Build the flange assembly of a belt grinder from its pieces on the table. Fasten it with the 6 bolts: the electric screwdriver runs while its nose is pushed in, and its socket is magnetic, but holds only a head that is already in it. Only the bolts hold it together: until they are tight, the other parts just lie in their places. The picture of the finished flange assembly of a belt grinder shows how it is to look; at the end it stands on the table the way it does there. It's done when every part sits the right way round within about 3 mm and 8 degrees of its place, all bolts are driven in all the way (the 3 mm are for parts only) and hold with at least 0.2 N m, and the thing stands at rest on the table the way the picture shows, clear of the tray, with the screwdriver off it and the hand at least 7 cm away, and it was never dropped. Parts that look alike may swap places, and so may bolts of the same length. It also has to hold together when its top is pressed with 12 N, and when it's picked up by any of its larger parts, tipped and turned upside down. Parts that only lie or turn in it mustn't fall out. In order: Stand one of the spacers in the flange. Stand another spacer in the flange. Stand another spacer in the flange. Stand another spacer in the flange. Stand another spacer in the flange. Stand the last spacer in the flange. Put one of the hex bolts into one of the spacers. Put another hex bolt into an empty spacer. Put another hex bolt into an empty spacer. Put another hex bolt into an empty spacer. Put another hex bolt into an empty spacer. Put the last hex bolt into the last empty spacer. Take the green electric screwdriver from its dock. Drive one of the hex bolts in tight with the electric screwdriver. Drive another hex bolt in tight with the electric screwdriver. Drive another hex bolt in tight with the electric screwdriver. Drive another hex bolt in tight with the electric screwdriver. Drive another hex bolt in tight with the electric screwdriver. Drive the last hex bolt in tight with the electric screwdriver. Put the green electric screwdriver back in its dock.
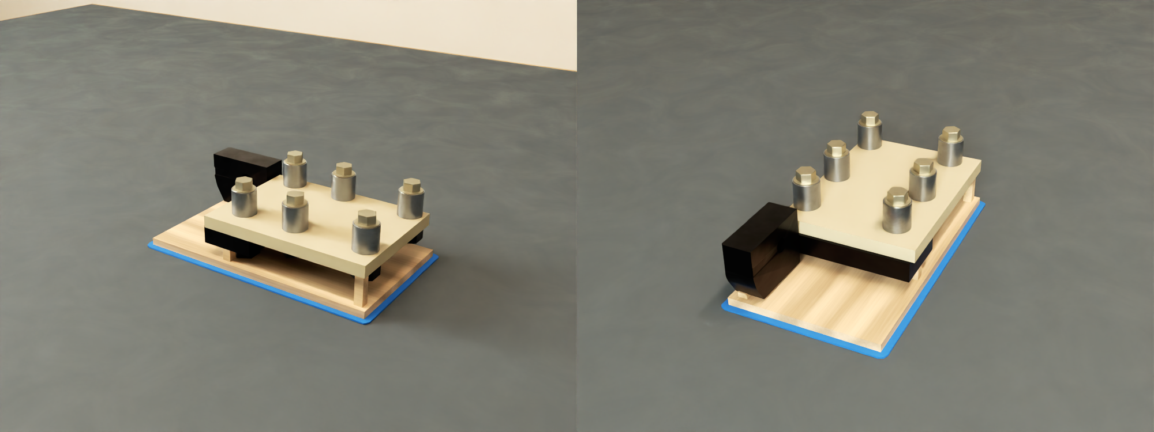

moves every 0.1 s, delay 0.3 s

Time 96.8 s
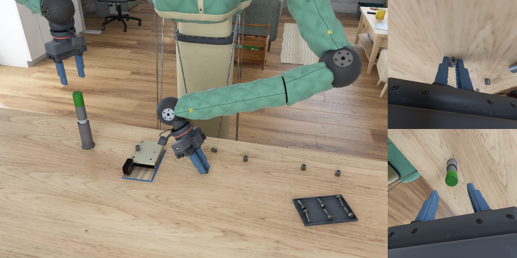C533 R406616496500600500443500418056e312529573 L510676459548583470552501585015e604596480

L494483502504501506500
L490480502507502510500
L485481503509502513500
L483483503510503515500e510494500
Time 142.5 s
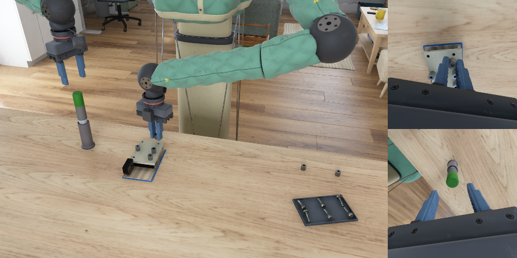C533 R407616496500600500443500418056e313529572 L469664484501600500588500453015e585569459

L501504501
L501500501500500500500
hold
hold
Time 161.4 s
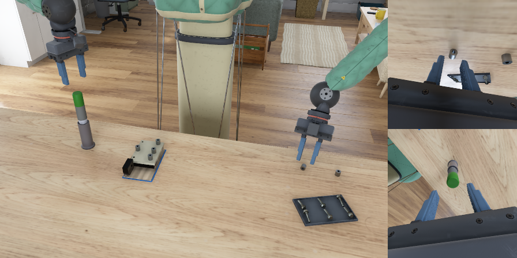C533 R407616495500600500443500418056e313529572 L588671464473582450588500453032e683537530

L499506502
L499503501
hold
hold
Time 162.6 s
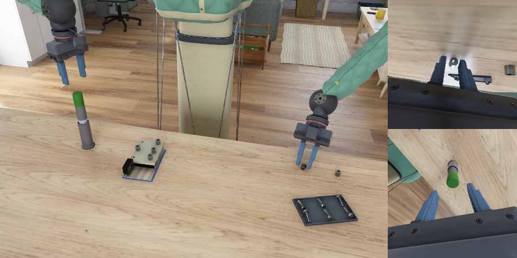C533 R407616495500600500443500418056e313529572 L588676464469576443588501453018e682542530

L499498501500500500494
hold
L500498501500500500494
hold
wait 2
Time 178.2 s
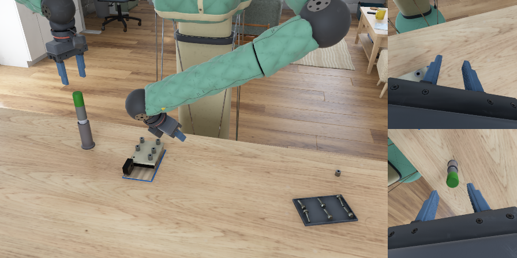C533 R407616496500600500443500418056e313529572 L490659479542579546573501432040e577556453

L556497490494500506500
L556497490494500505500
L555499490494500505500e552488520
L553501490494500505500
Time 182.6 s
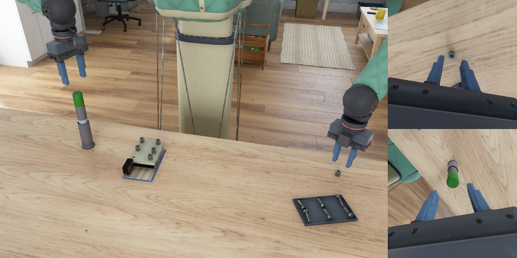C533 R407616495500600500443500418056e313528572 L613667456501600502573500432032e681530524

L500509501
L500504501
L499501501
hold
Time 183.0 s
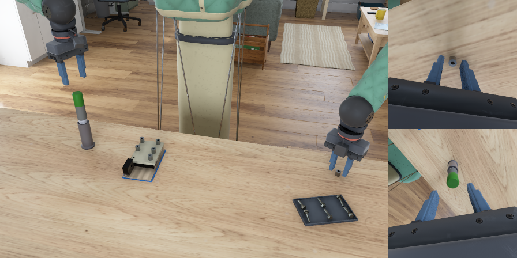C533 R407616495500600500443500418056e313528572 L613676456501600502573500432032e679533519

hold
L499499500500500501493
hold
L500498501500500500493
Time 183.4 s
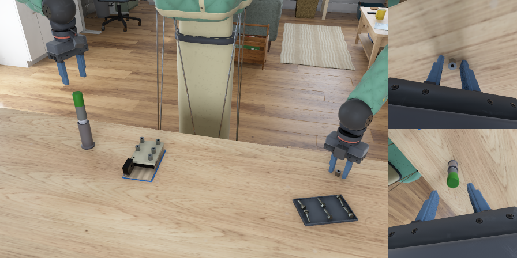C533 R407616495500600500443500418056e313528572 L613678456501600501573500432032e678534519

L500498502499500499493
hold
L499498501500500500500
L499498501500500500493
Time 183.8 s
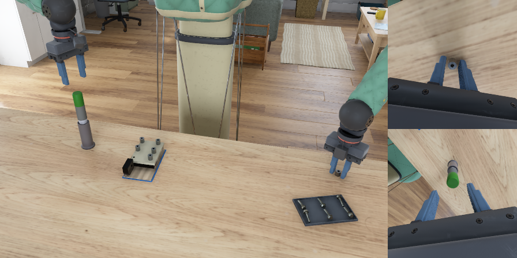C533 R407616495500600500443500418056e313528572 L613678456501600502573501432025e678534519

L499498501500500500500
L500498501500500500494
hold
hold
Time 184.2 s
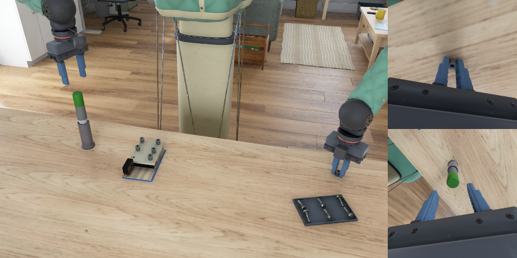C533 R407616495500600500443500418056e313528572 L613678456501600501573500432015e678534519

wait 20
L499496502
L498492502
L493486502
L486482503
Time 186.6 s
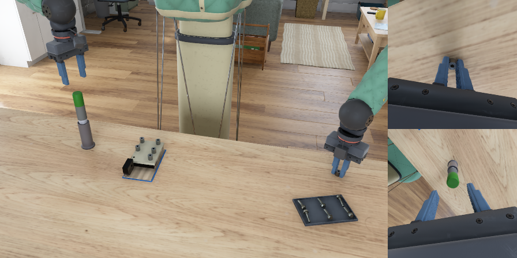C533 R407616495500600500443500418056e313528572 L613678456501600501573500432015e678534519

L474480504
L463482505e490500482
L451484504
L445485503
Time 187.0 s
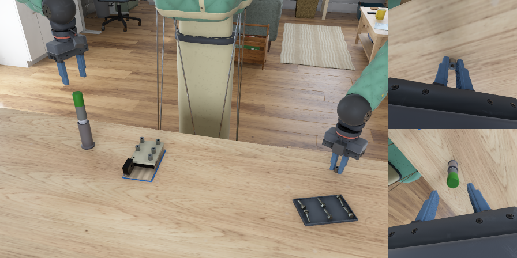C533 R407616495500600500443500418056e313528572 L610673456501600501573500432015e679533520

L442486505
L443486505e475508465
L444487506
L443488506
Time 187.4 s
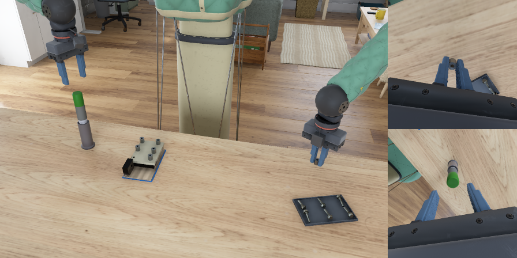C533 R407616495500600500443500418056e313528572 L592667457501600501573500432015e675534513

L443492507
L444496505e462512461
L444497505
L443496505
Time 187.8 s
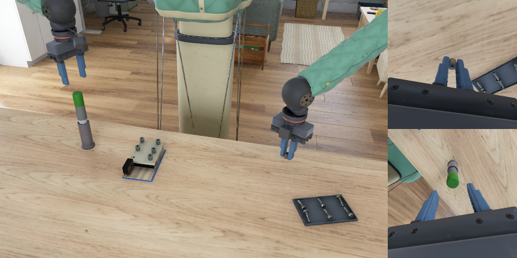C533 R407616495500600500443500418056e313528572 L568662459501600501573500432015e666537500

L443497506e456515464
L442498506
L443497506500500500500
L445496507e451513470
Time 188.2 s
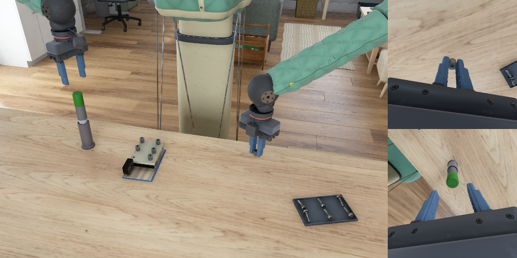C533 R407616495500600500443500418056e313528572 L545661460501600501573500432015e651542486

L444496507
L444497507
L443497507e445514476
L442497505
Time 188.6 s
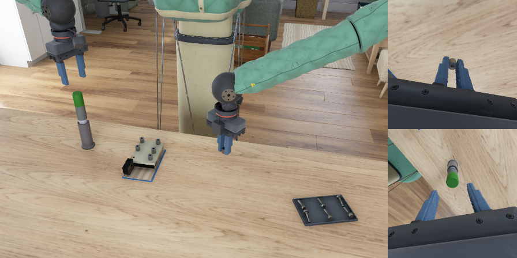C533 R407616495500600500443500418056e313528572 L520660462502600502573500432015e633548472

L444497504
L445500505500500500500e444513484
L444501505
L444502505
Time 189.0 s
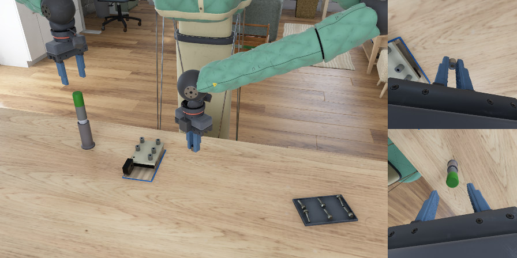C533 R407616495500600500443500418056e313528572 L497659464502600501573500432015e612553462

L446503504e444513493
L449504503
L458504502
L468503503
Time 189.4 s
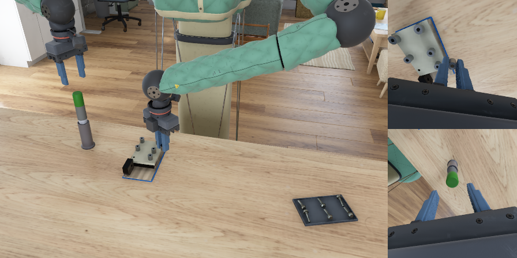C533 R407616495500600500443500418056e313528572 L473660466502600502573500432015e589558457

L481501502e476505499
L492500502
hold
hold
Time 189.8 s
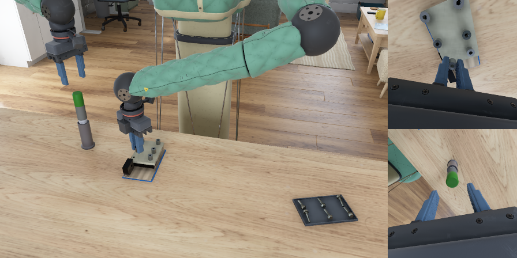C533 R407616495500600500443500418056e313528572 L454662466502600502573500432015e572563455

L501499501
hold
hold
hold
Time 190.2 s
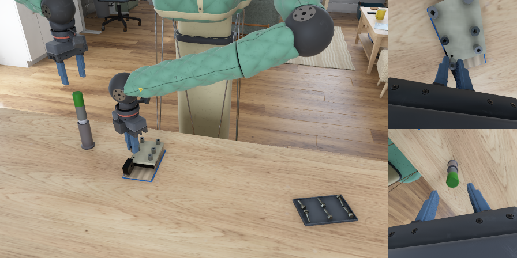C533 R407616496500600500443500418056e313528572 L452663467502600502573500432015e569562455

hold
hold
hold
hold
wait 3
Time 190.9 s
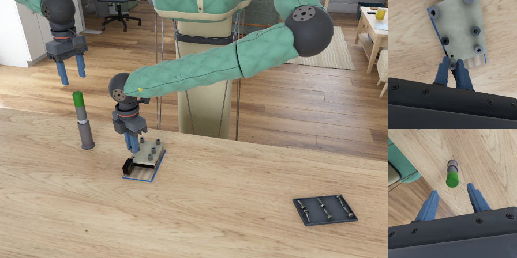C533 R407616496500600500443500418056e313528572 L452663467502600502573500432015e569563455

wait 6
L501500501
L502505501
L502510502
L501513502499500501500
L500512501
L500508501
hold
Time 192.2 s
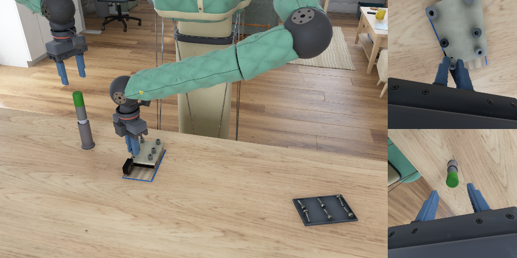C533 R407616496500600500443500418056e313528572 L452666467502600502573500432015e569564455

hold
L501499501
hold
hold
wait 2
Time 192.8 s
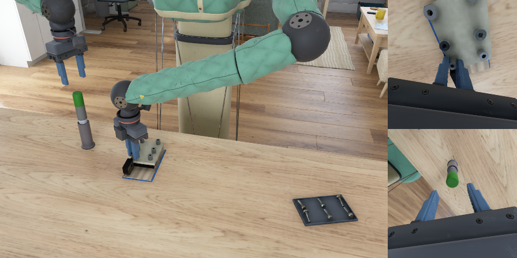C533 R407616496500600500443500418056e313528572 L452669467501600501573500432015e568566456

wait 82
L501499501500500500514
L501499501500500500510
hold
hold
hold
L501495500
L502491500
L505484499
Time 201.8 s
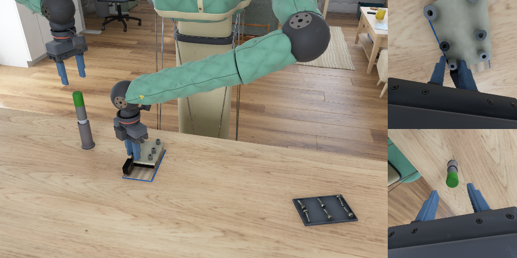C533 R407616496500600500443500418056e313528572 L452669467501600501573500432025e568567456

L510479497500499500540e507488497
L520477494500498500540
L532480490500496500540
L545484487500495500540e541488501
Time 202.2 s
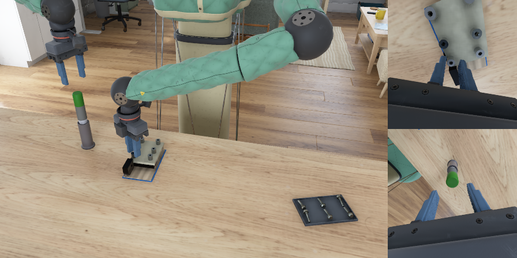C533 R407616495500600500443500418056e313528572 L453665467501600501573500432025e570565456

L552487484500495500540
L556489483500494500535e549486506
L555490483501494500500
L554490482500494500500
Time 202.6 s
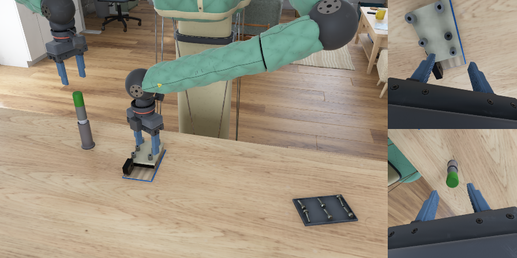C533 R407616495500600500443500418056e313528572 L467658462501600501577500436075e582559455

L554492482500494500500e546488513
L555493483500494500500
L557495483500494500500
L557498484500494500500e542490518
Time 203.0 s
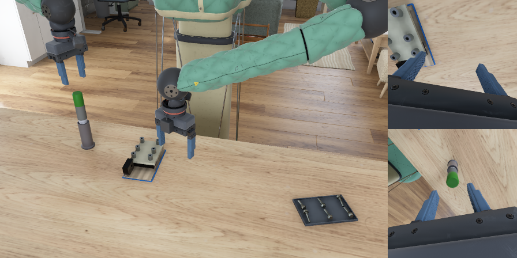C533 R407616496500600500443500418056e313528572 L489654455501600501582500443100e604553459

L555498484500495500500
L554498486500495500500
L554498487500494500500e535491521
L555499486500494500500
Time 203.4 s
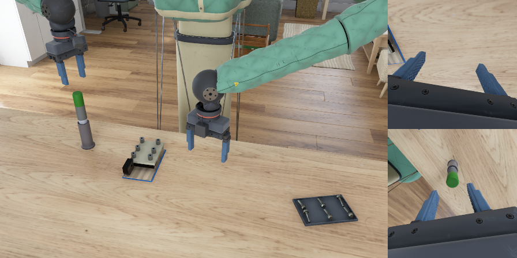C533 R407616496500600500443500418056e313528572 L512653448500600501587500450100e625547468

L555499484500494499500
L555500483500494499500e528492521
L552499483500494500500
L552499483500494500500
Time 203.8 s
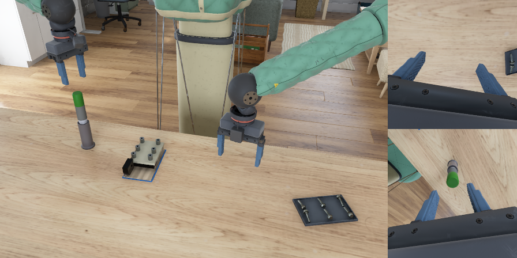C533 R407616495500600500443500418056e313528572 L535652442500600501591500458100e642543478

L554499484500494500500e522492520
L554500484500494500500
L553501483500494500500
L552503484500494500500
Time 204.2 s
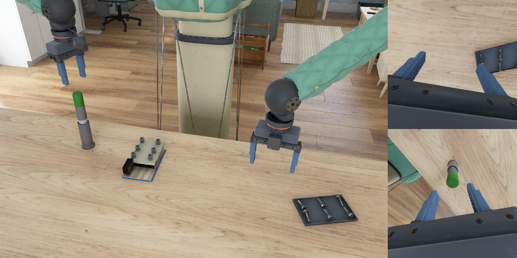C533 R407616495500600500443500418056e313528572 L558653434500600502594500466100e655539488

L549503483500495500500e510497511
L540504486500496499500
L531503490500496499500
L518502495
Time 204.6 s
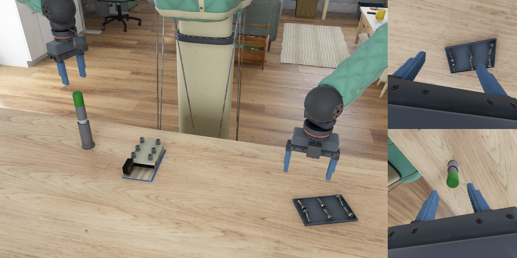C533 R407616495500600500443500418056e313528572 L579654428499600502596501474100e664536498

L510500498
L503498500
L501498501
hold
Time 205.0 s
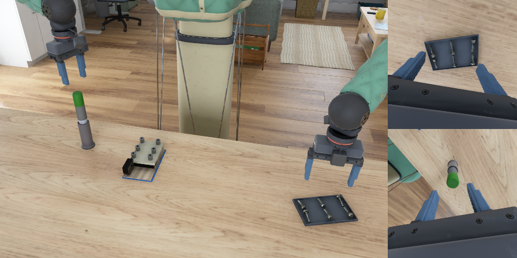C533 R407616495500600500443500418056e313528572 L591656423500600502598501478100e667535502

hold
hold
hold
hold
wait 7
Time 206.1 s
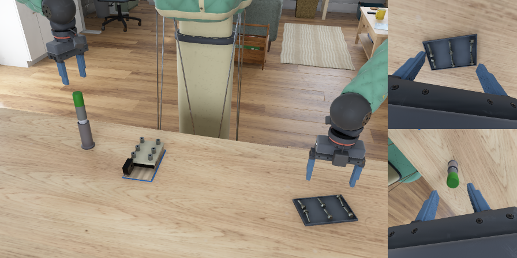C533 R407616495500600500443500418056e313528572 L592656423500600502597500478100e668535502

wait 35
L499498501499500500493
L498498501498499501500
L497498500496498501500
L493499497492496501493
L489499495489494502500
L486501494486493503493
L484502492484492503500
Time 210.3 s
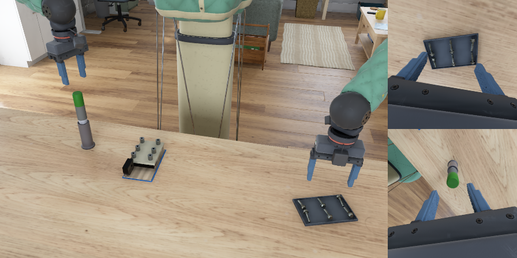C533 R407616495500600500443500418056e313528572 L591656423499600499598501479093e668535503

L484503491483491502493e494508494
L484505492483492501500
L484510492483492501493
L485515493485493501500
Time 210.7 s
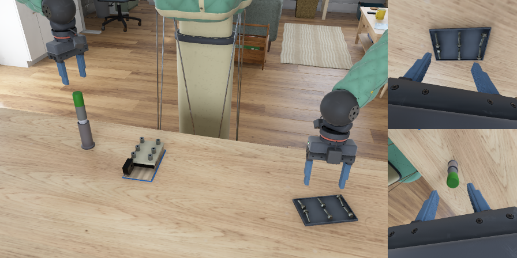C533 R407616495500600500443500418056e313528572 L586657420497598480599501489079e669537504

L488517494487494501493
L491516496490496500500
L495511498494497500493
L497504499497499500500
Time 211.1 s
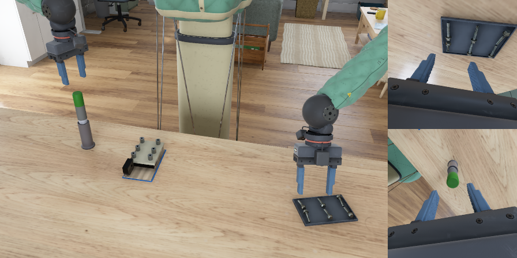C533 R407616495500600500443500418056e313528572 L580661417499591459600501500065e666542502

L499501500499500500493
hold
L500499501500500500493
hold
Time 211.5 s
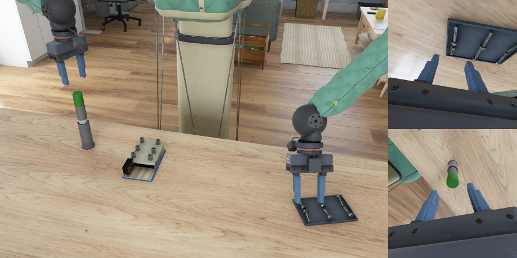C533 R407616495500600500443500418056e313528572 L578666415501587450600501505051e664548501

L500498501500500500493
hold
L500498501500500500493
hold
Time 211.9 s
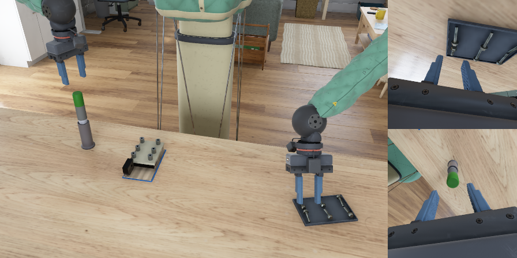C533 R407616495500600500443500418056e313528572 L578667415501587450600501504037e664548501

hold
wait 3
L500498501499500500503
hold
hold
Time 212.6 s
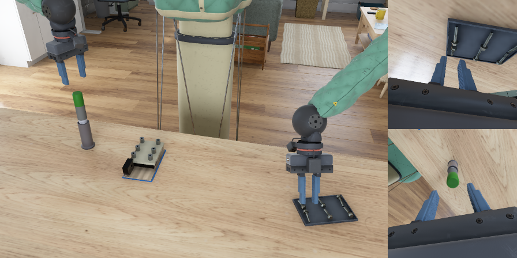C533 R407616495500600500443500418056e313528572 L578667415501587450600501504023e664548501

L499498501500500500495
hold
hold
hold
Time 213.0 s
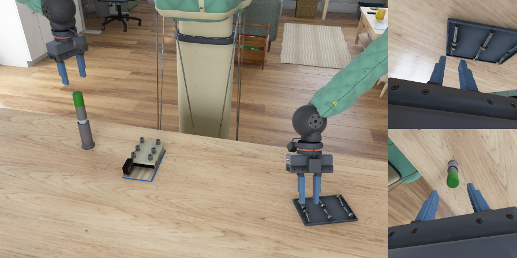C533 R407616495500600500443500418056e313528572 L578667415501586450600501504026e664548501

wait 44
L500499501500500500497
L500504500
L499509499500499500507e490506490
L500513498
L501514496500500499500
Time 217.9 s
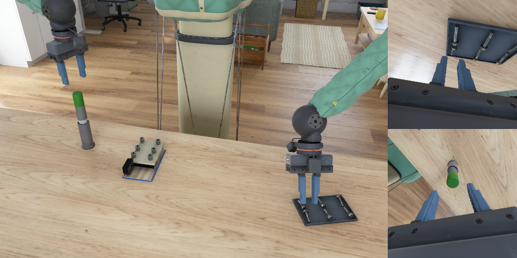C533 R407616495500600500443500418056e313528572 L578667415501587450600501504019e664548501

L502512498500504499500
L502506500499507500500
L504502501499511500500
L505500501500513500500
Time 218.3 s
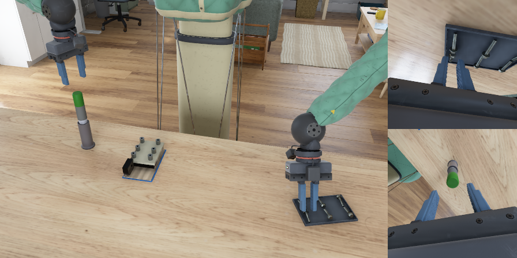C533 R407616495500600500443500418056e313528572 L578673413502587450600501505018e661550499

L504500501500512500500
L502501501500509500500
L500502501
hold
